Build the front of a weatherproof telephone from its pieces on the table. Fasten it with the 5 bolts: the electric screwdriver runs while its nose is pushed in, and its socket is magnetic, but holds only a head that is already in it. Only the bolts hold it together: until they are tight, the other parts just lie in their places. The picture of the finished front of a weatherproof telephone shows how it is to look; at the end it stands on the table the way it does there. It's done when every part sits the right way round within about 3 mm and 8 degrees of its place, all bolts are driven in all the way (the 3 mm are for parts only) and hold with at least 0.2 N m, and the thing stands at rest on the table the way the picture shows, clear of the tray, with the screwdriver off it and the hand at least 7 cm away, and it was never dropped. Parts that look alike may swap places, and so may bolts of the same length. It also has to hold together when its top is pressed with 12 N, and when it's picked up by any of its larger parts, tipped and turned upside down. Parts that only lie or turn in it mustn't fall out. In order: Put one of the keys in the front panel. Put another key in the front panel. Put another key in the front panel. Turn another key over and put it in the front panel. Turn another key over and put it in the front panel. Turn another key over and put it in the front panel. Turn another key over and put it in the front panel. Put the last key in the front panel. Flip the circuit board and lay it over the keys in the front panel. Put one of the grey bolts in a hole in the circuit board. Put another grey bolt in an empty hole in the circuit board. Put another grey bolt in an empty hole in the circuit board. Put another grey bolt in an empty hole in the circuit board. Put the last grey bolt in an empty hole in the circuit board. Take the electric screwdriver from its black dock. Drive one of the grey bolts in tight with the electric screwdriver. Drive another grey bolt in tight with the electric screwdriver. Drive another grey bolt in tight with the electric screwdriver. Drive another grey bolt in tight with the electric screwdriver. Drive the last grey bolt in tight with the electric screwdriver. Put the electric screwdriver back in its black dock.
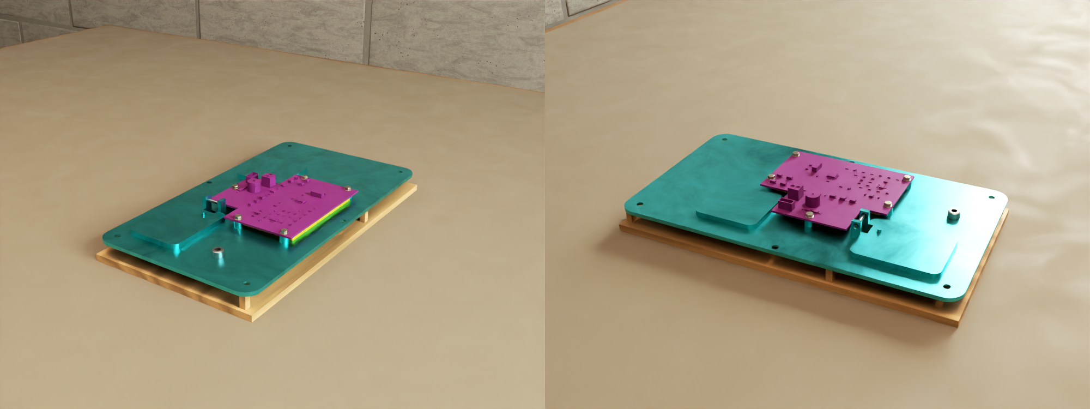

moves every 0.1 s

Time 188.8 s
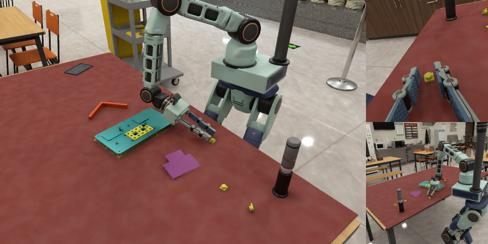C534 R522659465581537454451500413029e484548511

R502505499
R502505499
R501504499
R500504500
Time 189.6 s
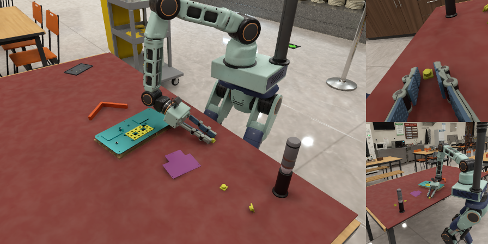C534 R523662465581537454451500413029e483551510

hold
hold
hold
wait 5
R500500500500500500484
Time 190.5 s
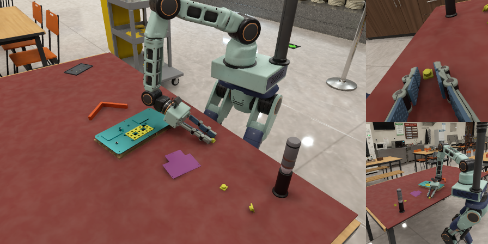C534 R523662465581537454451500413029e483551510

hold
hold
hold
hold
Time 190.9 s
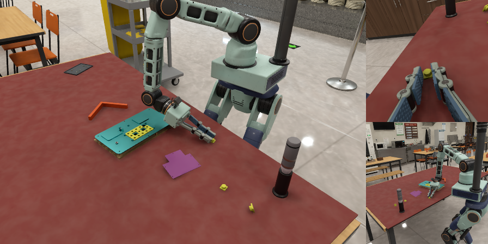C534 R523662465581537454451500413018e483551510

R500500500500500500494
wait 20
R499498501501500500500
R497492504503501502500
R494488508505502503500
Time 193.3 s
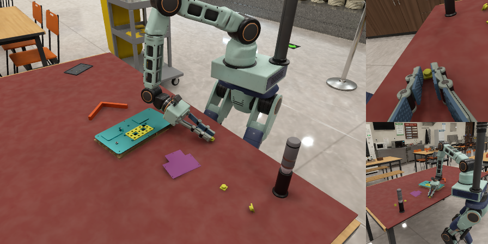C534 R522660466579540454449502414018e484548510

R490490514509504505500
R486494519513506507500
R485497521514506508500
R485499522515506508500
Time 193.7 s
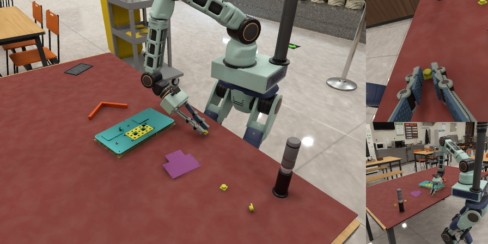C534 R516658475570557457441512420018e490535512

R486500521515507508500
R487499520514507508500
R487497520514506508500
R486497520515506508500
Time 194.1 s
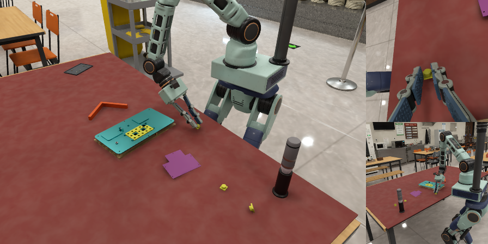C534 R509657484557574464431520431018e499524512

R486498520515506508500
R487499520515506508500
R487499520515507508500
R487499520515507509500
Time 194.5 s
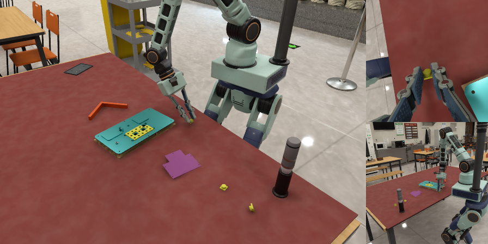C534 R503657493544587477421525444018e508517510

R486499520515506509500
R486499520514506508500
R486501520514507508500
R486502520515507508500
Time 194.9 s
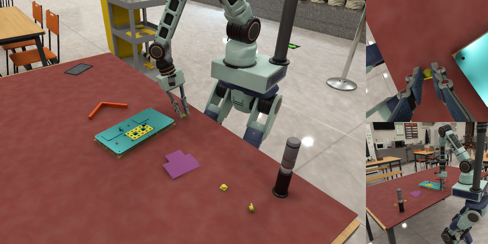C534 R497657502531595492413525458018e517513506

R486502520515506508500
R486502520515506508500
R485502522515507509500
R485501521515507509500
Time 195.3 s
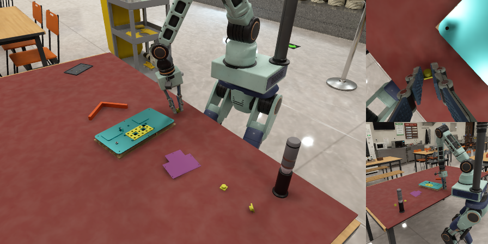C534 R491657511519598511406521473018e523514498

R485501521515507508500
R484501520515507508500
R484502520515506508500
R485502520515506509500
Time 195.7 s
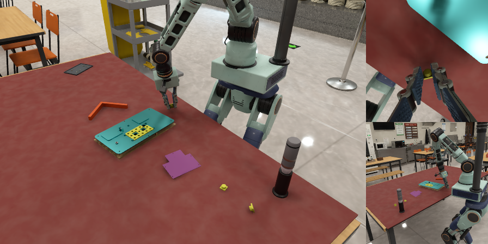C534 R484658520510595531402514487018e528520486

R484502520516507509500
R484502519515507509500
R486502518513505508500
R489504515511504506500
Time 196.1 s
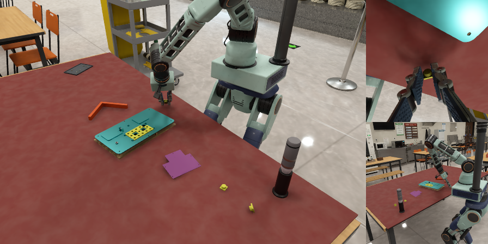C534 R477659529502587550400504498018e532532473

R494507509507503504500
R497509503
hold
hold
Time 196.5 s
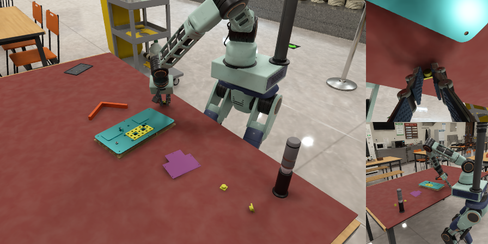C534 R476661530501585553400501500018e533539469

hold
hold
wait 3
R501501500500500500515
R501501500500500500511
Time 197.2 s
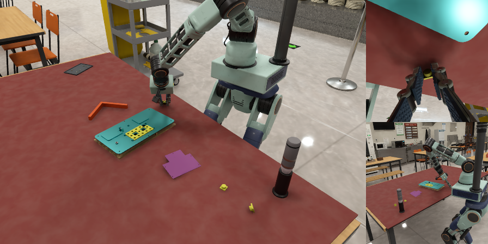C534 R476661530501585553400501500022e533539469

hold
hold
R500500501499501500500
R500496501495500500500
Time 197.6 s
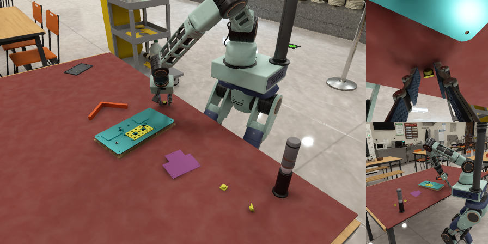C534 R476661530501585552400501501029e532538469

R500494502491500500500
R501495503487500499500
R501497503484500499500
R500498503482500500500
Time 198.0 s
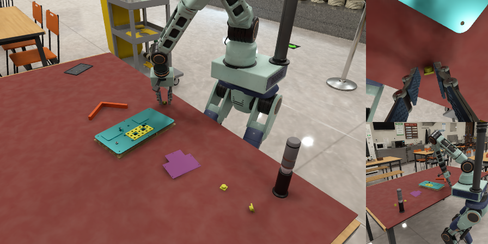C534 R476659531502594533400502500029e525525483

R500498504481500500500
R500498504481500500500
R500498504481500500500
R500498504482500500500
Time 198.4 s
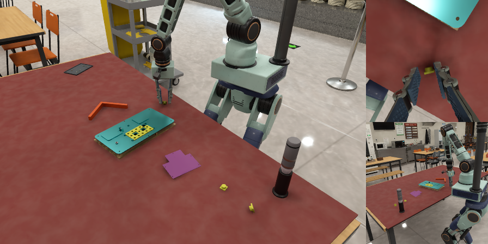C534 R476658533501600505400501500029e515512510

R499498504482501500500
R500499504481500500500
R500500505481500500500
R500500505481500500500
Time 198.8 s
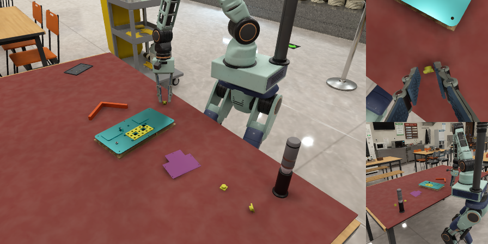C534 R476658535501598478400501500029e509509536

R500500504481500500500
R500500504481500500500
R500501504481500500500
R500502504481500500500
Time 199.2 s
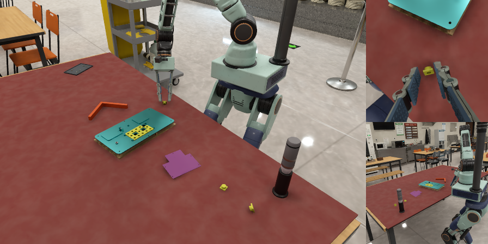C534 R476658537501588452400501499029e504513554

R499502504482500500500
R500502504482500500500
R500502504481500500500
R500502504481500500500
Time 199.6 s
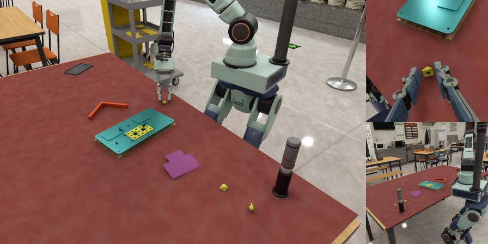C534 R476659539501571429400500499029e498524570

R500502503482500500500
R501503503482501500500
R501503503482501500500
R501503504482500500500
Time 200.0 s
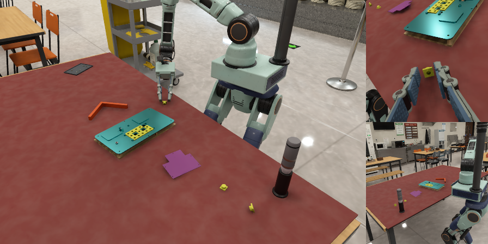C534 R476659540501549413400500499029e494539584

R501503503484500500500
R500502502488500500500
R500501501492500500500
hold
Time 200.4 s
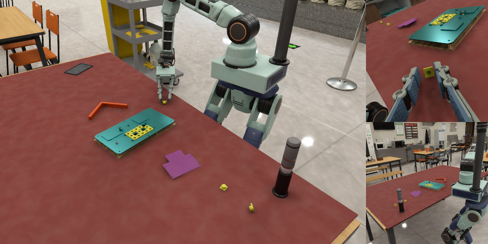C534 R476660542501534406400500499029e492552592

hold
hold
hold
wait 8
R500502497
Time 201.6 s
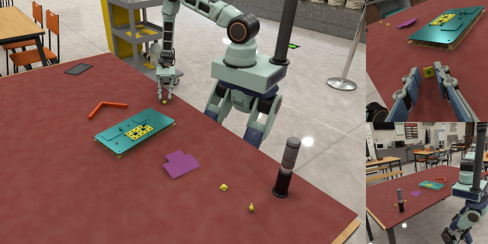C534 R476660541501534406400500499029e492552592

R500504495500501500500
R500504495
R500503496
hold
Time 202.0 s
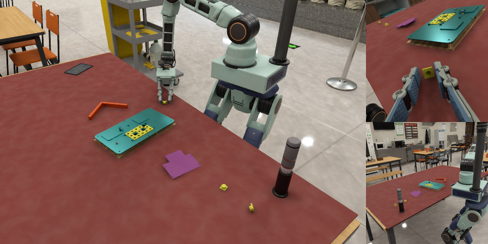C534 R476662539500534406400500500029e492553592

hold
R500500500500500500484
hold
hold
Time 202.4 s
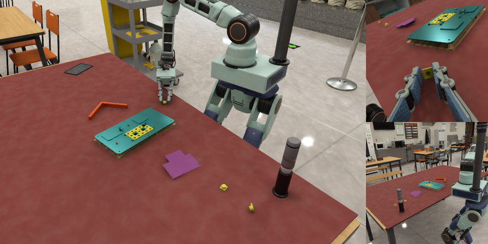C534 R476662539500534406400500500019e492553592

hold
hold
R500500500500500500494
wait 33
R500497500
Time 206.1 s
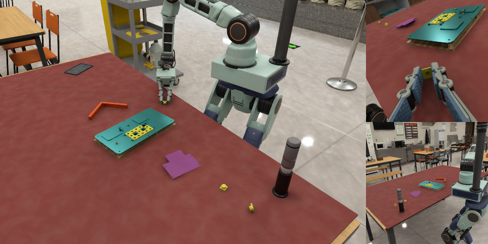C534 R476662539500534406400500500018e492553592

R499488500
R498478497502499501500
R495474487506496503500
R491476478510493504500
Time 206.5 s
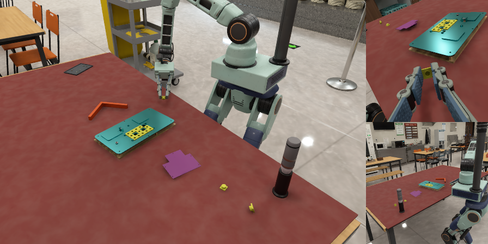C534 R475653535503540408400497496018e493543587

R488484473512491505500
R488492472513491506500
R490496471513492506500
R491496471514492506500
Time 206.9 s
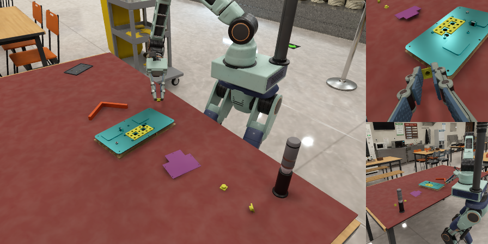C534 R470649522510558419402491482018e494529571

R491497471514491506500
R490497471514491506500
R488497470514491506500
R488498471514492507500
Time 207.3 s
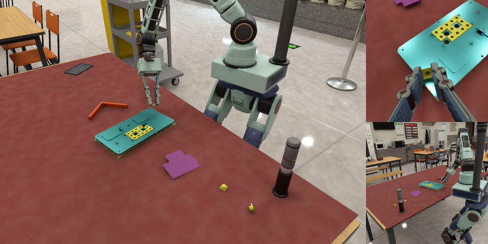C534 R465648509514575435407488466018e497519554

R489498470513492507500
R490497470514491506500
R490497471514491506500
R489497471514492506500
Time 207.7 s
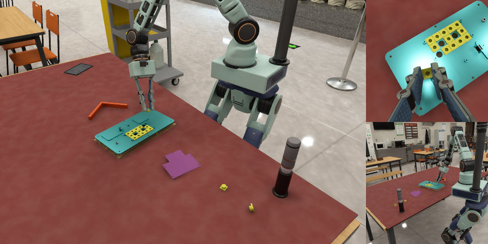C534 R461647496514588455414489451018e502514537

R490498471514492506500
R491498470514491507500
R491498470514491507500
R492498469514491506500
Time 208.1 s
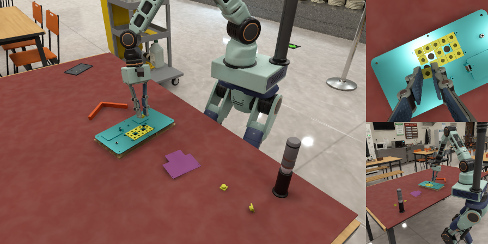C534 R457646483510597476422493438018e507514519

R492499470513492506500
R492500471513492507500
R493505473513492506500
R494511477511493505500
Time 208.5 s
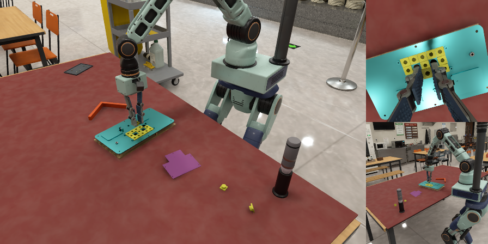C534 R454647470503600497431500428018e512518502

R497517486507496503500
R499518494
R499510499
R500503500
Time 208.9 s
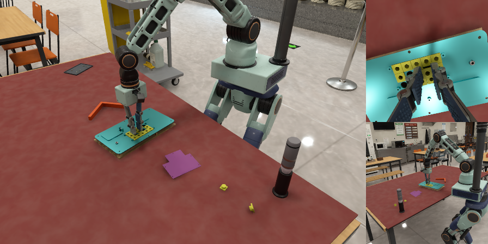C534 R453653467501600501432501426018e512524495

hold
hold
hold
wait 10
R499502500
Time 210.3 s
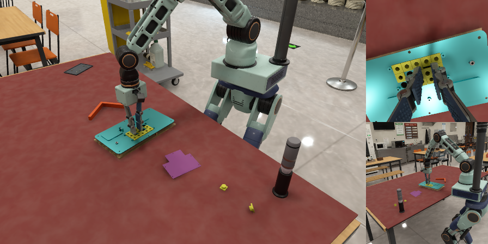C534 R453653467501600501432501426018e511523495

R498504499
R498504499
R499504500500500501500
R499504500
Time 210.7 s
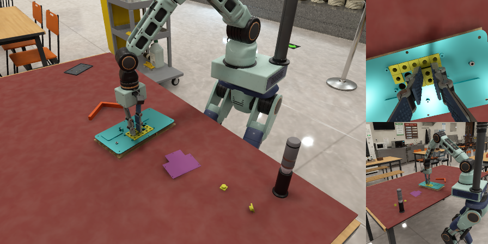C534 R452655467501600501432501426018e511525495

R500504500
R500504500
R500500500
hold
